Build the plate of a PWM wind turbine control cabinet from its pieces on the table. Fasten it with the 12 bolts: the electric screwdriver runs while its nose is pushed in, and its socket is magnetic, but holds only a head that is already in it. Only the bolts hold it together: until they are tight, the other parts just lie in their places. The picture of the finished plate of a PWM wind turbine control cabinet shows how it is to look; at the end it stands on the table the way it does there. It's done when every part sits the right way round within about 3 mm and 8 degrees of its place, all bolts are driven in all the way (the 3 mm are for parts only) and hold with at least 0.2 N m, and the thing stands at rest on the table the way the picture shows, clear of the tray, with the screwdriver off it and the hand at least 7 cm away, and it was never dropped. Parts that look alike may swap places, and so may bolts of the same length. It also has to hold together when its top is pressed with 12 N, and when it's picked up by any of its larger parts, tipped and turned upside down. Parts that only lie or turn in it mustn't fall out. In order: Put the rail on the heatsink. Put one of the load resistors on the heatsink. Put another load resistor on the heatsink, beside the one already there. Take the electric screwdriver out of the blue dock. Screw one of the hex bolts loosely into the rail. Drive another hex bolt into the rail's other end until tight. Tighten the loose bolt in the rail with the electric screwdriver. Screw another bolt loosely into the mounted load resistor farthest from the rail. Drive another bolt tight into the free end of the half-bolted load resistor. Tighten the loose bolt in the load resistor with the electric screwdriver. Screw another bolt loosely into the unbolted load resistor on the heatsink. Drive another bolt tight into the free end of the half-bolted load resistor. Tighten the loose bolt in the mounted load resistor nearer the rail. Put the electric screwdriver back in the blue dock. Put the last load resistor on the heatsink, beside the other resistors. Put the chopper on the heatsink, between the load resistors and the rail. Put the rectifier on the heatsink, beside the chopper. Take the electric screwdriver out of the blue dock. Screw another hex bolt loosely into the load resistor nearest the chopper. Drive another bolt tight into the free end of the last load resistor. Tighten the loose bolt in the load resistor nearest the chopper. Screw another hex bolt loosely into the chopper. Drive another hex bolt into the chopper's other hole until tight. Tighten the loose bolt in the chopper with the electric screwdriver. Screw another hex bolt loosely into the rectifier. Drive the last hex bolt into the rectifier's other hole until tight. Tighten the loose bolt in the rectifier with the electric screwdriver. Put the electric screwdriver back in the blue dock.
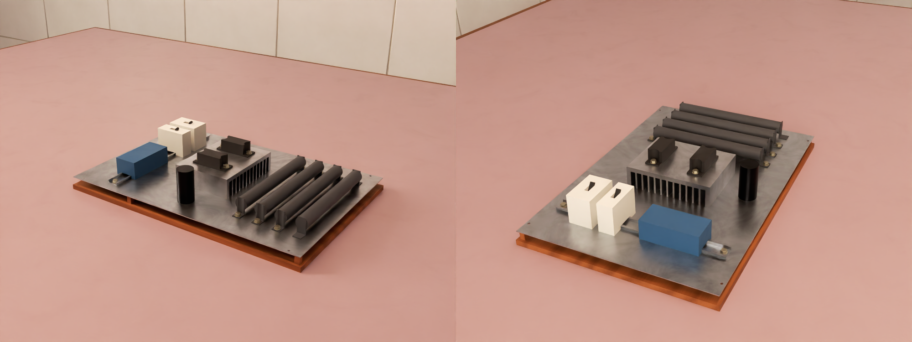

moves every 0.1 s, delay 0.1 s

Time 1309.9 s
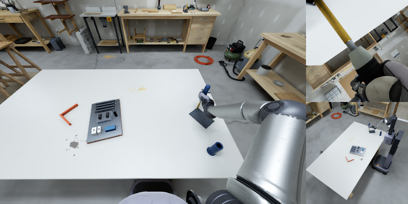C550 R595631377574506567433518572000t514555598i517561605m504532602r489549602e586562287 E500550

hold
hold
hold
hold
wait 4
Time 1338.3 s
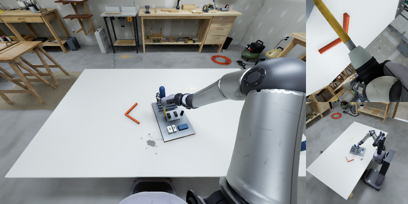C550 R513617360464523591412525459000t514555598i517560605m504532602r489549602e558537290 E500550

R488499532508501510500
R492507523506500507500
R496515513504500504500
R499519506
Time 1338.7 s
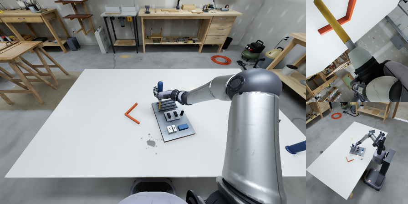C550 R509616371463511592410519462000t514555598i517560605m504532602r489549602e558546296 E500550

R500519501
R501514500
R500508499
R500503499
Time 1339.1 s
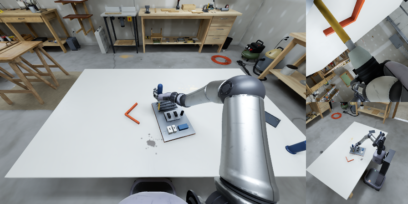C550 R509622373463508592409518462000t514555598i517560605m504532602r489549602e557552299 E500550

hold
hold
Rt501513492
hold
hold
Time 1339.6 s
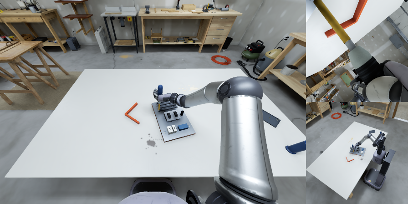C550 R510623373463508592409518462000t514555598i517560605m504532602r489549602e557553299 E500550

hold
hold
hold
hold
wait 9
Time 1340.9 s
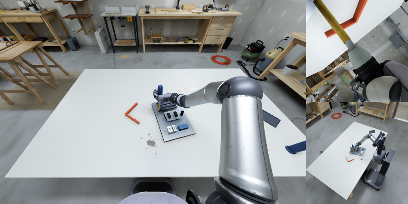C550 R510623373463508592409518462000t514555598i517560605m504532602r489549602e557553299 E500550

hold
hold
hold
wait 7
Rt500513492
